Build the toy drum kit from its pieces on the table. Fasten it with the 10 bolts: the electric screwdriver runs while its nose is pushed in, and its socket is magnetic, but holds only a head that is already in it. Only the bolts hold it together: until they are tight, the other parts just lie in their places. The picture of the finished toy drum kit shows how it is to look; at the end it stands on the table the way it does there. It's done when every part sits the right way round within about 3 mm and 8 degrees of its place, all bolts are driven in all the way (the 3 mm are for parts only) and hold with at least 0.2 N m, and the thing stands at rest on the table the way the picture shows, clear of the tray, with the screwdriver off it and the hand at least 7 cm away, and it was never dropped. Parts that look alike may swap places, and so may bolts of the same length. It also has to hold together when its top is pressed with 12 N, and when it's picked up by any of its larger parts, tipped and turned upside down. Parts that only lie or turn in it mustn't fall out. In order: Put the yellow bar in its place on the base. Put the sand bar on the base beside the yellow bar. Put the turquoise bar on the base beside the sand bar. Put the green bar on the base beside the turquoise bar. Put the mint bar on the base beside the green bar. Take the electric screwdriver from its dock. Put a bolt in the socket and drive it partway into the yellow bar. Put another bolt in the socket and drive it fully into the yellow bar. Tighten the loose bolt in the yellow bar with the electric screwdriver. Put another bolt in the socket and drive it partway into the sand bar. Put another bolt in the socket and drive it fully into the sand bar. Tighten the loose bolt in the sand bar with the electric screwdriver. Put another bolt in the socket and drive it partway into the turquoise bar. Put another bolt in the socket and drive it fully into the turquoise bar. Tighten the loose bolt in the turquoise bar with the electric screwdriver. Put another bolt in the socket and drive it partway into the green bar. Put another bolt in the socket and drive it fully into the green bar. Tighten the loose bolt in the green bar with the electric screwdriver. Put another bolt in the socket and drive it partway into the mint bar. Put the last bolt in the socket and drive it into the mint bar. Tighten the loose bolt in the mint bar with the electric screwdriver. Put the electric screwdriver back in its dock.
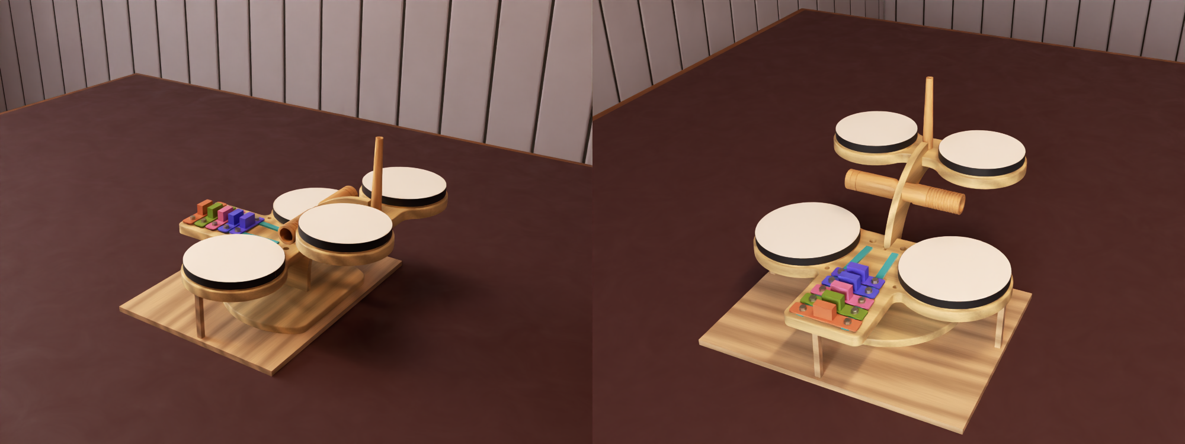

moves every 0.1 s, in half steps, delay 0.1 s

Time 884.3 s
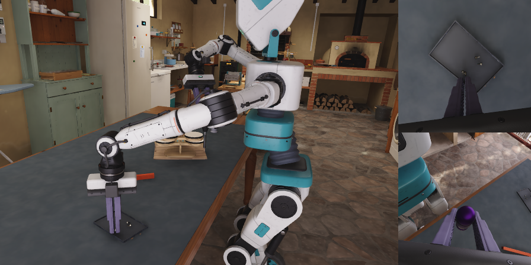C517 R511570538528579445410501456035e532501638 L445634430502600499598498521005e514540429

L500502500500502500500
hold
hold
hold
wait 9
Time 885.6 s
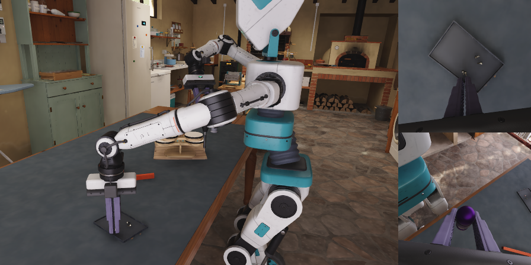C517 R511570538528579445410501456035e532501638 L445634430502600499598498520005e514540429

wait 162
L500500500500500500508
hold
hold
hold
hold
hold
L501498502
L502498509
